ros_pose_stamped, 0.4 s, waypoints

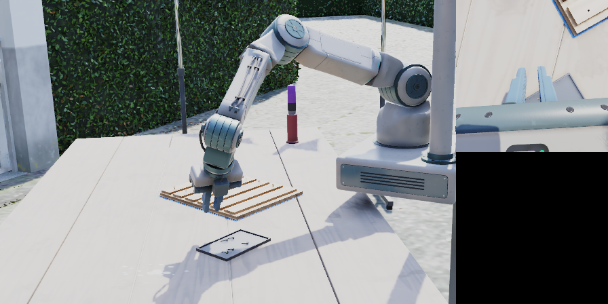R 351 526 77, 38 -30 -87, -62 -78 0, 16. Base. Camera -453 1706 574, 52 -82 -25, -85 -53 -4
pose: {position: {x: 0.3511, y: 0.5255, z: 0.0774}, orientation: {x: 0.914, y: -0.318, z: 0.237, w: 0.082}}
gripper: {position: 0.0160}
base: {forward: 0.0000, left: 0.0000, turn_left: 0.000}

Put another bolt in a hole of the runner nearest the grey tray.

pose: {position: {x: 0.2901, y: 0.5775, z: 0.0759}, orientation: {x: 0.922, y: -0.131, z: 0.360, w: 0.051}}
base: {forward: -0.0001, left: 0.0000, turn_left: 0.000}
